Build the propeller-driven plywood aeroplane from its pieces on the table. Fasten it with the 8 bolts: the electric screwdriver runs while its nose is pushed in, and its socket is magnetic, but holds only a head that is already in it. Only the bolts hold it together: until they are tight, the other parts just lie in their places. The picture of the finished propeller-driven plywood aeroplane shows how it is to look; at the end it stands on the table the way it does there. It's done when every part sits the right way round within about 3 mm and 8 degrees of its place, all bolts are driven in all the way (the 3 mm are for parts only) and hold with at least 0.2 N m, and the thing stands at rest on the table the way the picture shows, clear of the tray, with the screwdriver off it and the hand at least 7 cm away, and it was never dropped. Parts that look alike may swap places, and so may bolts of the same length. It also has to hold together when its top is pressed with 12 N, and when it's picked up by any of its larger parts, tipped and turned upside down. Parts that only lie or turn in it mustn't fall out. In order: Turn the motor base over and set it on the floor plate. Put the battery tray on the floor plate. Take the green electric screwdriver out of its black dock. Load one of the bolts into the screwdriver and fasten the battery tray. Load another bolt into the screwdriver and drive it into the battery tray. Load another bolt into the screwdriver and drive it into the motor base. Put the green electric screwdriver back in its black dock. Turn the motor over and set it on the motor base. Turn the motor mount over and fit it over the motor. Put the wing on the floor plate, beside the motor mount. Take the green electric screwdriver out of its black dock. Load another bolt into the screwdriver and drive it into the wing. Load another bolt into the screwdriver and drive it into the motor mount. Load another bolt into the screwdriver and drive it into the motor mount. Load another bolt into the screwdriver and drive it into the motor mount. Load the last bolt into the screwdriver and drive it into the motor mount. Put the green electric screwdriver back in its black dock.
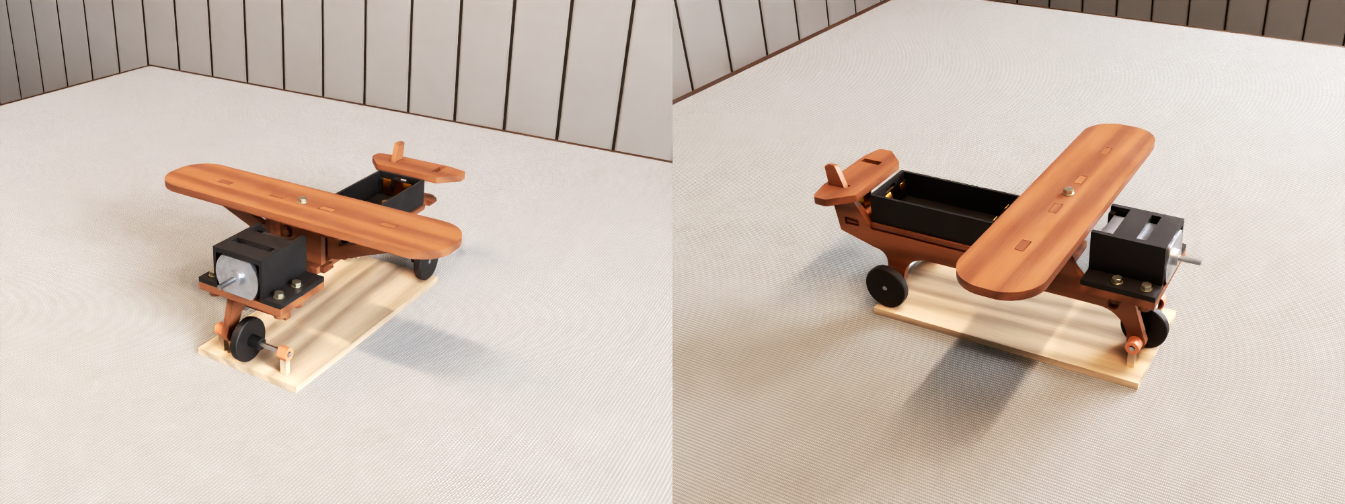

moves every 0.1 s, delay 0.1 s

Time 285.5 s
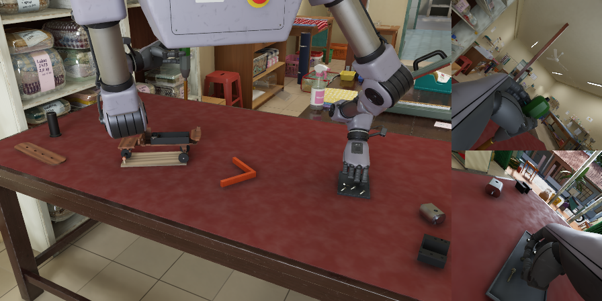C525 R606655516500600500477500403000t515540607i521552609m505543568r489541561l473539555e599563476 L466558557600504493492522403025t516475625i522435626m505435625r488435621l469441609e441578461

R501483500t501504498i500495497m500501498r500501498l500500499 Lr499503499
R500493500t501505498i500494497 Lr499503499
Rt501506498m500501498r500501498l500500498 Lr499503499
Rm500500498l500501498 Lt504465487r499503499
Rt501503499i500497498m500500499l500500499 Lr499503499
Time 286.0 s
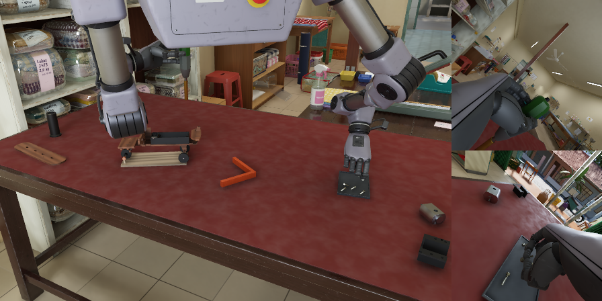C525 R606651516500600500477500403000t515540608i521551609m505545566r488542558l473539553e603559474 L466558557600504493492522403025t515475625i522435626m505435625r488435621l469441609e441578461

Rm500499501r500499501l500500501 Lr499503499
Lr499503499
Rm500500502r500499502l500500502 Lr499503499
Lr499503499
Lr499503499
Rm500500501 Lr499503499
Lr499503499
Lr499503499
Lr499503499
Lr499503499
Lr499503499
Lr499503499
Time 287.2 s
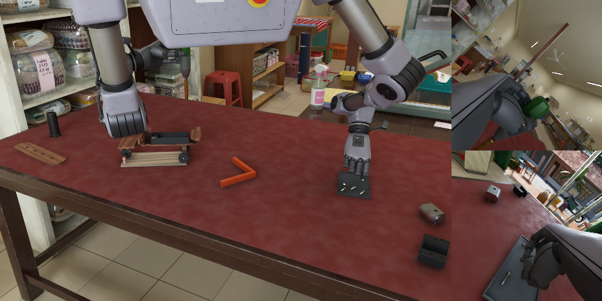C525 R606651516500600500477500403000t515540608i521551609m505544568r488541560l473539554e603559474 L466558557600504493492522403025t515475625i522435626m505435625r488434621l469441609e441578461

Lr499503499
Ri500496497 Lr499503499
Lr499503499
Lr499503499
Lr499503499
Lr499503499
Lr499503499
Lr499503499
Lr499503499
Lr499503499
Lr499503499
Lr499503499
Lr499503499
Lr499503499
Lr499503499
Lr499503499
R499500501 Lr499503499
R491499505501504499500 Lr499502499
R480499511502508499500 Lr499502499
R466499518504513498500 Lr499502500
R456499523505518498500 Lr499502500
R451498525505521498500 Lr499503500
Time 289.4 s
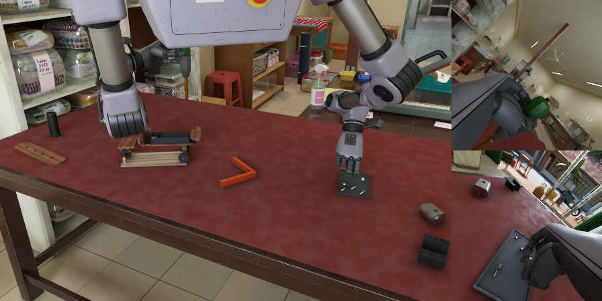C525 R596650521503600504464505407000t515540608i521551609m505544568r488541560l473539554e599563475 L466558557600503493492522403025t515475625i522435626m505435626r488434621l469441609e441578461

R450497527504523499500 Lr499503499
R449496527502525499500 Lt506465487r499504499
R449496526501526499500 Lr499504499
R447494524499528500500 Lr499503499
R447491522498530500500 Lr499503499
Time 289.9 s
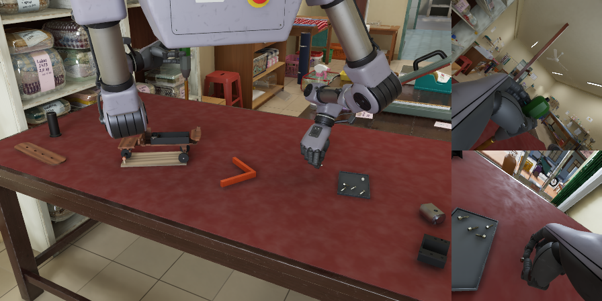C525 R573649533508600506432510427000t515540608i521551609m505544568r488541560l473539554e590568477 L466558557600503493492522403025t515475625i522435626m505435626r488435621l469441609e441578461

R447488522496530501500 Lr499503499
R448487523494530502500 Lt504465486r499503499
R448486523492529503500 Lr499503499
R449484521491529504500 Lr499502499
R450484519490529505500t502502499 Lr499503499
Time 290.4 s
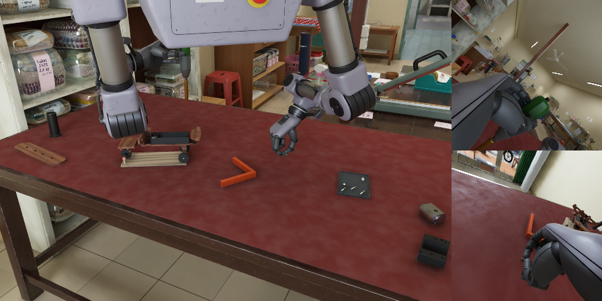C525 R546643544506600493405504470000t515540608i521551609m505544568r488541560l473539554e577574481 L466558557600503493492522403025t515475625i522435626m505435626r488435621l469441609e441578461

R452484518488528505500 Lr499503499
R451483519486528506500 Lr499503499
R450482519485528506500 Lr499503499
R452482517484526507500 Lr499503499
R452481516482525508500 Lt505465487r499502500
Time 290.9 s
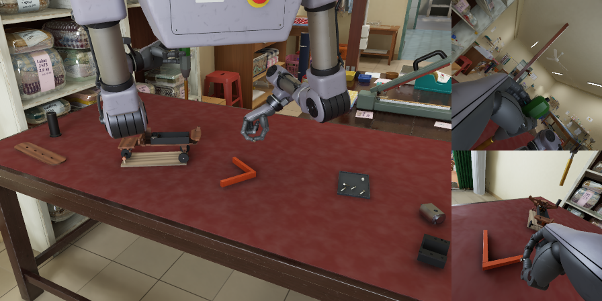C525 R520634553489595472402495520000t515540608i521551609m505544568r488541560l473539554e564578486 L466558557600503493492522403025t515475625i522435626m505435626r488434621l469441609e441578461

R453479516481525508500 Lr499502500
R452478516479524508500 Lr499503499
R453478515478523508500 Lr499503499
R455480514477522508500 Lr499503499
R455480513475521508500 Lr499503499
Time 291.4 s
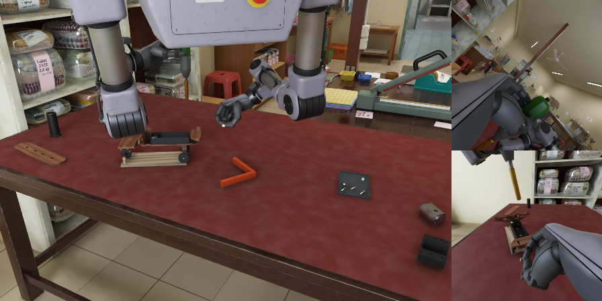C525 R495623560461578451420498560000t515540608i521551609m505544568r488541560l473539554e550579492 L466558557600503493492522403025t515475625i522435626m505435626r488434621l469441609e441578461

R456482512475520508500 Lr499503499
R459485510475518507500 Lr499503499
R462488507475517507500 Lr499503499
R470488505480513505500 Lr499503499
R479487503486509504500 Lr499502500
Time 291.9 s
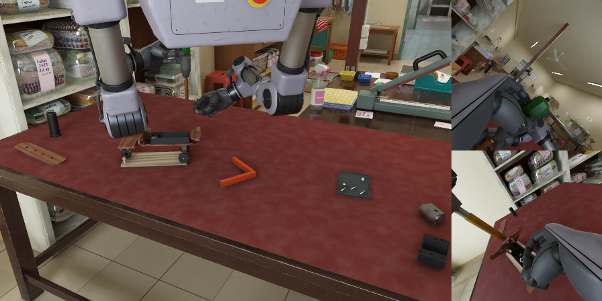C525 R472614565434547441443521580000t515540608i521551609m505544568r488541560l473539554e537577495 L466558557600503493492522403025t515475625i522435626m505435626r488434621l469441609e441578461

R489484501493505502500 Lr499502500
R496483499497502501500 Lr499503499
R500489498 Lr499504499
R500496499 Lr499503499
R500499500 Lr499503499
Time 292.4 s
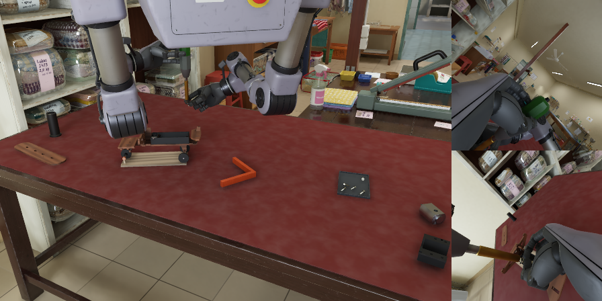C525 R466606565428536441449530581000t515540608i521551609m505544568r488541560l473539554e533577494 L466558557600504493492522403025t515475625i522435626m505435626r488434621l469441609e441578461

Lr499503499
Lr499503499
Lr499503499
Lr499503499
Lr499503499
Lr499502500
Lr499502500
Lr499503499
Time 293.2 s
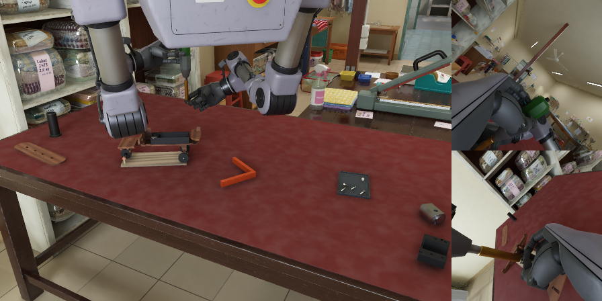C525 R466606565428536441449530581000t515540608i521551609m505544568r488541560l473539554e533577494 L466558557600504493492522403025t515475625i522435626m505435626r488434621l469441609e441578461

Lr499504499
Lr499503499
Lr499503499
Lr499503499
Lr499503499
Lt506465486m500510496r499503499
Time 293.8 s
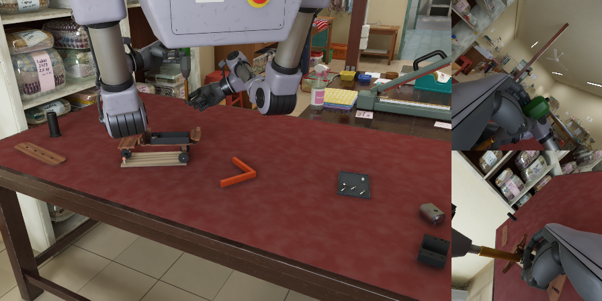C525 R466606565428536441449530581000t515540608i521551609m505544568r488541560l473539554e533577494 L466558557600504493492522403025t515475625i522435626m505435626r488434621l469441609e441578461

Lr499503499
Lr499502500
Lr499502500
Lr499502500
Lr499503499
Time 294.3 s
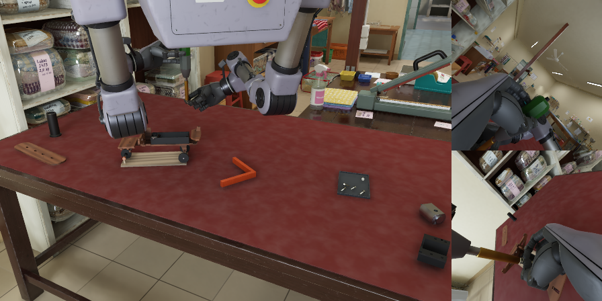C525 R466606565428536441449530581000t515540608i521551609m505544568r488541560l473539554e533577494 L466558557600504493492522403025t516475625i522435626m505435625r488434621l469441609e441578461

Lr499503499
Lr499503499
Lr499502499
Lt504465486r499502499
Li499521492r499502500
Lr499502500
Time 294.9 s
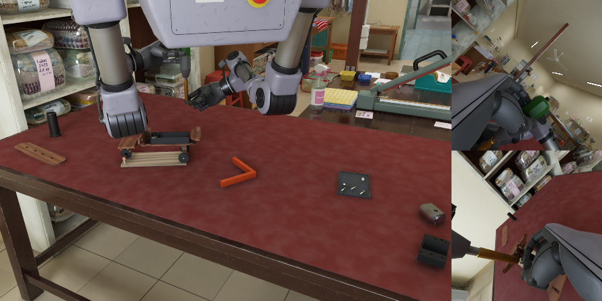C525 R466606565428536441449530581000t515540608i521551609m505544568r488541560l473539554e533577494 L466558557600504493492522403025t516475625i522435626m505435625r488435621l469441609e441578461

Lr499502500
Lr499503499
Lt505465487r499503499
Rt501502500 Lr499503499
Lr499503499
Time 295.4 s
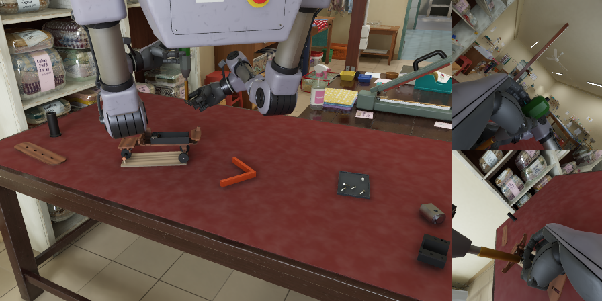C525 R466606565428536441449530581000t515540608i521551609m505544568r488541560l473539554e533577494 L466558557600504493492522403025t515475625i522435626m505435625r488434621l469441609e441578461

Lr499503499
Lr499503499
Lr499502499
Lr499502500
Lr499502500
Lr499502500
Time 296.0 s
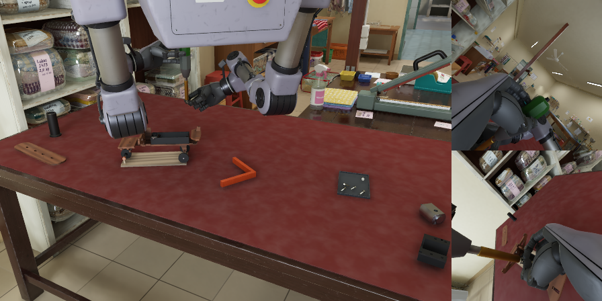C525 R466606565428536441449530581000t515540608i521551609m505544568r488541560l473539554e533577494 L466558557600504493492522403025t515475625i522435626m505435625r488434621l469441609e441578461

Lr499503499
Lr499503499
Lr499503499
Lr499503499
Lr499503499
Lr499503499
Lr499502500
Lr499502500
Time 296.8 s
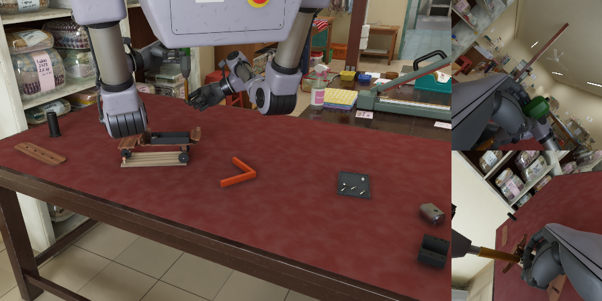C525 R466606565428536441449530581000t515540608i521551609m505544568r488541560l473539554e533577494 L466558557600504493492522403025t515475625i522435626m505435625r488435621l469441609e441578461

Lr499503499
Lr499503499
Lr499503499
Lr499503499
Lr499503499
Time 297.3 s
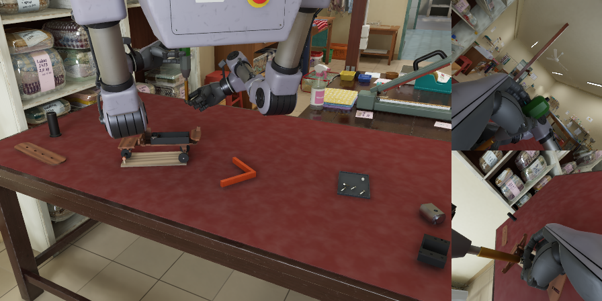C525 R466606565428536441449530581000t515540608i521551609m505544568r488541560l473539554e533577494 L466558557600504493492522403025t515475625i522435626m505435625r488435621l469441609e441578461

Lr499503499
Lr499502500
Lr499502500
Lr499503499
Lr499503499
Lr499503499
Lr499503499
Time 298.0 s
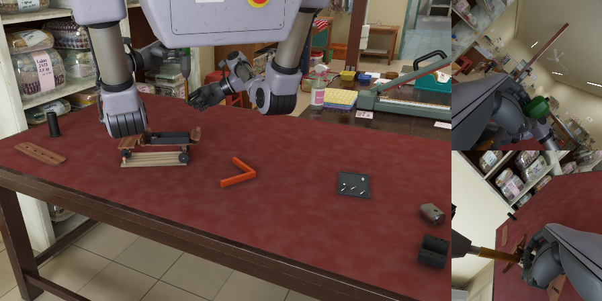C525 R466606565428536441449530581000t515540608i521551609m505544568r488541560l473539554e533577494 L466558557600504493492522403025t515475625i522435626m505435625r488435621l469441609e441578461

Lr499503499
Lr499503499
Lr499502499
Lr499502500
Lr499502500
Lr499502500
Lr499503499
Lr499503499
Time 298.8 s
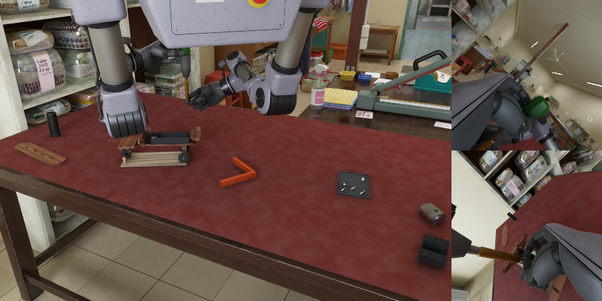C525 R466606565428536441449530581000t515540608i521551609m505544568r488541560l473539554e533577494 L466558557600504493492522403025t515475625i522435626m505435625r488434622l469441609e441578461

Lr499503499
R499499499499501501500 Lr499503499
R499497498498503502500 Lr499503499
R499497497 Lr499503499
R499497499499501501500 Lt504465486r499502499
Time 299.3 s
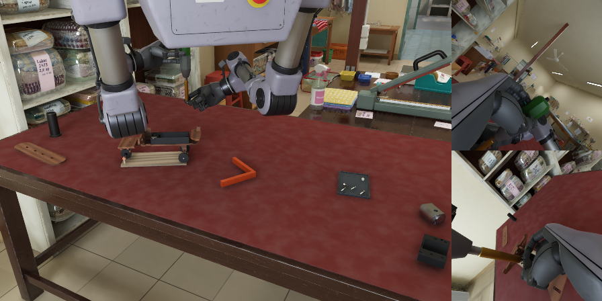C525 R466605565426534442451530582000t515540608i521551609m505544568r488541560l473539554e534578493 L466558557600504493492522403025t515475625i522435626m505435625r488435621l469441609e441578461

Lr499502500
R501498502 Lr499502500
R502499502499500501500 Lt504465487r499503499
R502500502497500502500 Lr499503499
R501500501494499506500 Lr499503499
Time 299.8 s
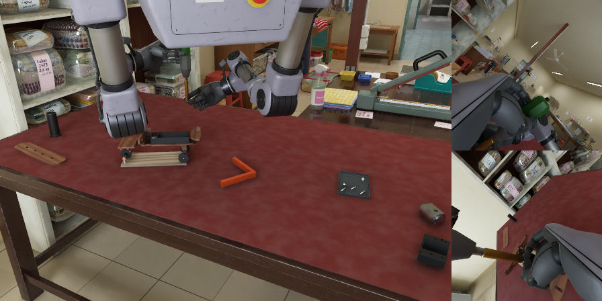C525 R466604565425532442450531581000t515540608i521551609m505544568r488541560l473539554e534578494 L466558557600504493492521403025t515475625i522435626m505435625r488434621l469441609e441578461

R500501499490498511500 Lr499503499
R499501499488497513500i500495496 Lr499503499
R498500499489497513500 Lr499502499
R498499499491498511500 Lr499502500
R498499499493499508500 Lr499502500
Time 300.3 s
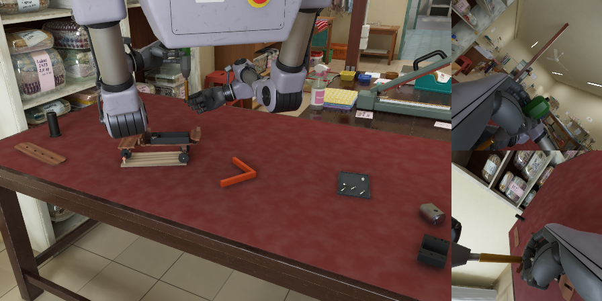C525 R465604564424507435441534573000t515540608i521551609m505544568r488541560l473539554e538576500 L466558557600503493492522403025t515475625i522435626m505435625r488434621l469441609e441578461

R499499500496499504500 Lr499502500
R499500500 Lr499503499
Lr499503499
Lr499503499
Lr499502500
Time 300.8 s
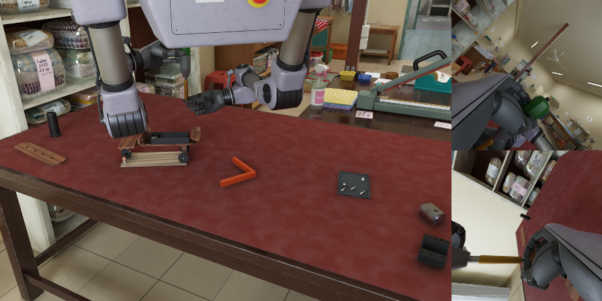C525 R465604564425500434438535571000t515540608i521551609m505544568r488541560l473539554e539576502 L466558557600504493492521403025t515475625i522435626m505435625r488435621l469441609e441578461

Lr499502500
Lr499503499
Lr499503499
Lr499503499
R500501501 Lr499502499
R500503501 Lr499502499
R500505501i500495497 Lr499502500
Lr499502500
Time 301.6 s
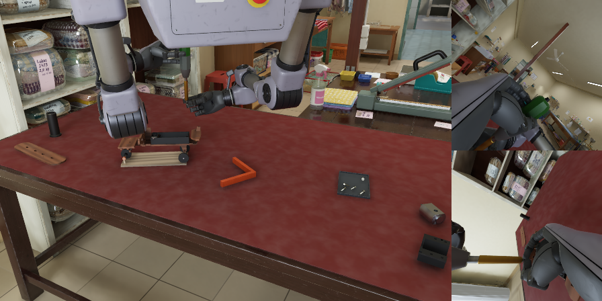C525 R465604564425500434438535571000t515539608i521551609m505544568r488541560l473539554e538575502 L466558557600504493492521403025t515475625i522435626m505435625r488434621l469441609e441578461

R500501501504501495500 Lr499503499
R501500501509502490500 Lt505465487r499504499
R501499501511503488500t501503499 Lr499503499
R502498501511503487500 Lr499503499
R501498501510503488500 Lr499503499
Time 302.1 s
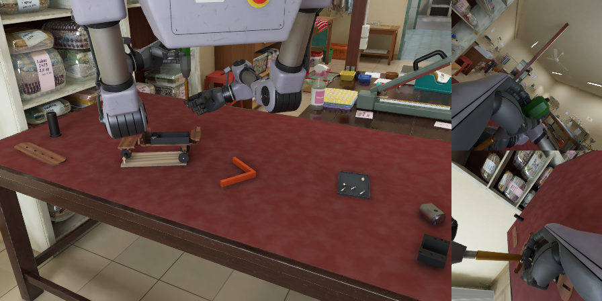C525 R465606565424520438446533577000t515539608i521551609m505544568r488541560l473539554e536577497 L466558557600504493492521403025t515475625i522435626m505435626r488434621l469441609e441578461

R501498501509502489500 Lr499503499
R500499500506501493500 Lr499503499
Lt506465487r499503499
Lr499503500
R500500501 Lr499502500
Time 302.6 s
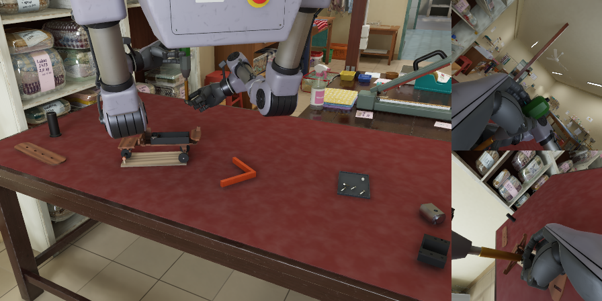C525 R466606565426534442451532581000t515539608i521551609m505544568r488541560l473539554e534578493 L466558557600504493492522403025t515475625i522435626m505435625r488434621l469441609e441578461

R500499501 Lr499503500
Lr499503499
R500500500 Lr499503499
Lr499503499
R500500500 Lr499503499
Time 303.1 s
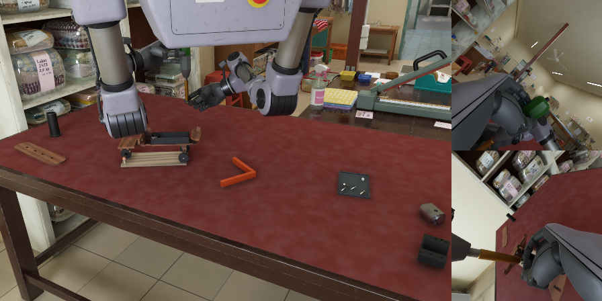C525 R466606565426534442451532581000t515539608i521551609m505544568r488541560l473539554e534577493 L466558557600504493492522403025t515475625i522435626m505435625r488435621l469441609e441578461

Lr499503499
Lr499503499
Lr499502499
Lr499502500
Lr499502500
Lr499502500
Lt504465487r499503499
Lr499503499
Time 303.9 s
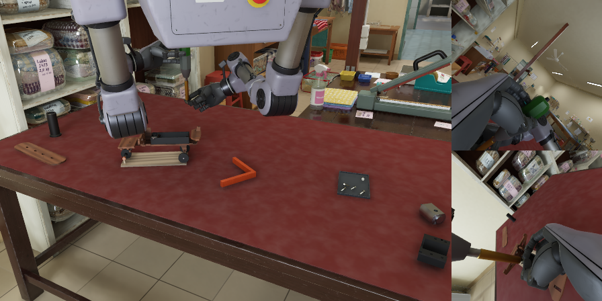C525 R466606565426534442451532581000t515539608i521551609m505544568r488541560l473539554e534577493 L466558557600504493492522403025t515475625i522435626m505435625r488434622l469441609e441578461

Lr499503499
Lr499503499
Lr499503499
Lr499503499
Lr499503499
Lr499503499
Lr499503499
Lr499503499
Lr499502499
Lr499502500
Lt505465487r499502500
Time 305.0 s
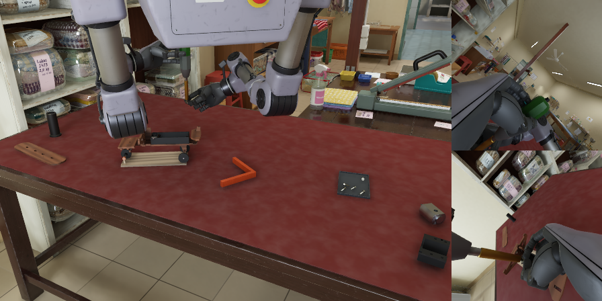C525 R466606565426534442451532581000t515539608i521551609m505544568r488541560l473539554e534577493 L466558557600504493492522403025t515475625i522435626m505435625r488434621l469441609e441578461

Lr499503499
Lr499503499
Lr499503499
Lr499503499
Lr499503499
Lr499502500
Lr499502500
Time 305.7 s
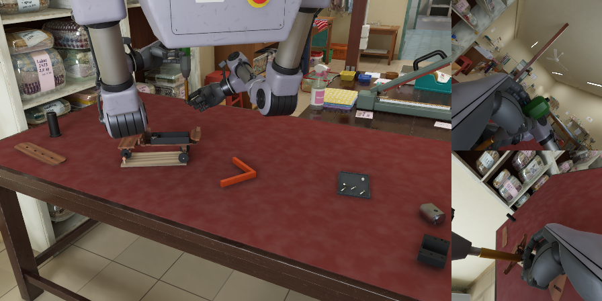C525 R466606565426534442451532581000t515539608i521551609m505544568r488541560l473539554e534577493 L466558557600504493492522403025t515475625i522435626m505435625r488434621l469441609e441578461

Lr499503499
Lr499503499
Lr499503499
Lt506465487r499503499
Lr499503499
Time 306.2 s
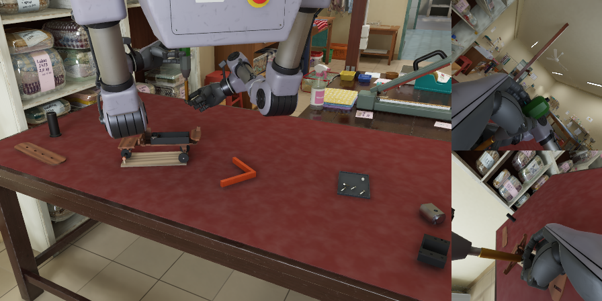C525 R466606565426534442451532581000t515539608i521551609m505544568r488541560l473539554e534577493 L466558557600504493492522403025t515475625i522435626m505435625r488434621l469441609e441578461

Lr499502500
Lr499502500
Lr499502500
Lr499503499
Lr499503499
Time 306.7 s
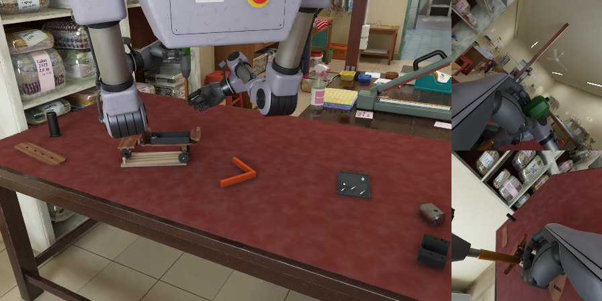C525 R466606565426534442451532581000t515539608i521551609m505544568r488541560l473539554e534577493 L466558557600504493492522403025t516475625i522435626m505435625r488434621l469441609e441578461

Lr499503499
Lt504465486r499502500
Lr499502500
Lt504465487r499503499
Lr499504499
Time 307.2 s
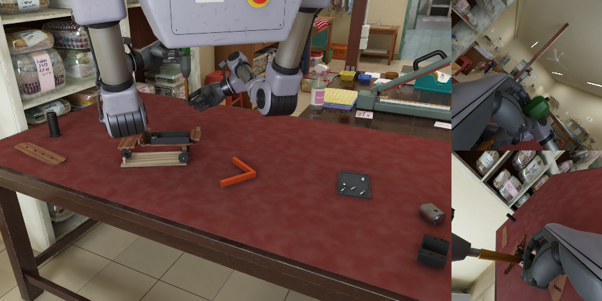C525 R466606565426534442451532581000t515539608i521551609m505544568r488541560l473539554e534577493 L466558557600504493492522403025t515475625i522435626m505435625r488434622l469441609e441578461

Lr499503499
Lr499503499
Lr499503499
Lr499503499
Lr499503499
Lr499503499
Lr499503499
Lr499502499
Lr499502499
Lr499502500
Lt505465487r498502500
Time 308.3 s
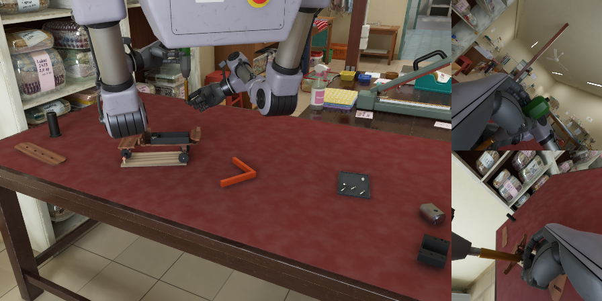C525 R466606565426534442451532581000t515539608i521551609m505544568r488541560l473539554e534577493 L466558557600504493492522403025t515475625i522435626m505435625r488434621l469441609e441578461

Lr499502500
Lr499503499
Lr499503499
Lr499503499
Lr499503499
